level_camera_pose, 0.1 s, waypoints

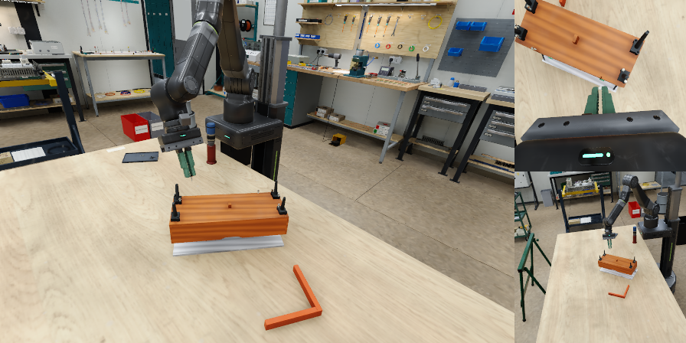R -171 374 661, 27 92 -30, -78 3 -62, 6. Base. Camera 552, 3 48 88, 100 -7 0
R457594415527592470422503438006 B500500500

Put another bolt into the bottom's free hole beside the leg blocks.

R460595412526591467424499436000 B500499500
